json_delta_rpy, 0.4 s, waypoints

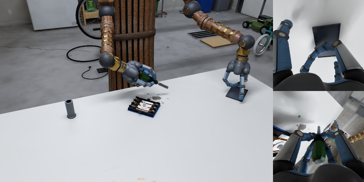R 452 -91 111, 18 84 -52, 33 44 83, 26, tips 0 -23 177, 24 -1 178, 1 23 178, -22 0 179. L 592 401 39, 0 0 -100, 34 94 0, 0, tips 0 8 163, 115 0 177, 0 -9 163, -115 0 177. Base. Camera 1401 -571 745, -77 32 -56, 38 93 1

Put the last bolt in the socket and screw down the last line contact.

{"right": {"position": {"x": -0.1, "y": -0.3, "z": 0.8}, "grip": 0.06, "thumb": {"thumb_x": 0.0, "thumb_y": 27.8, "thumb_z": -17.9}, "index": {"index_x": -36.4, "index_y": 0.9, "index_z": -24.3}, "middle": {"middle_x": -1.0, "middle_y": -35.2, "middle_z": -23.1}, "ring": {"ring_x": 38.0, "ring_y": -1.3, "ring_z": -26.0}}, "left": {"position": {"x": -32.5, "y": -69.1, "z": -2.6}, "rotation": {"roll": 0.1, "pitch": -0.1, "yaw": 38.1}, "thumb": {"thumb_x": 0.0, "thumb_y": -5.7, "thumb_z": -4.4}, "index": {"index_x": 0.1, "index_y": 0.0, "index_z": -0.1}, "middle": {"middle_x": 0.0, "middle_y": 8.6, "middle_z": -6.4}, "ring": {"ring_x": 0.2, "ring_y": 0.0, "ring_z": 0.1}}, "base": {"forward": -0.1, "left": -0.1, "turn_left": 0.0}}
